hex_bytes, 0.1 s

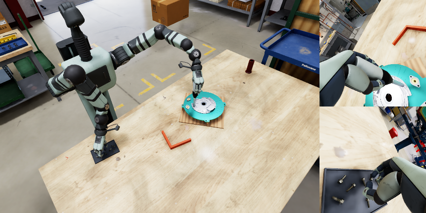R -382 959 585, -1 100 0, -27 0 -96, 4, tips 14 27 90, 15 52 92, 5 37 62, -8 34 55. L 158 790 880, -6 100 -5, -24 4 97, 27, tips 11 -19 104, 20 -58 105, 6 -59 106, -8 -36 47. Base. Camera 983, -5 72 69, 100 7 0

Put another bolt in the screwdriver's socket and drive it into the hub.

800800800800800800F0F8008008008008008008008008008008008008068037F7800800800DAC80080080080C7FD801800800800800800800800800800
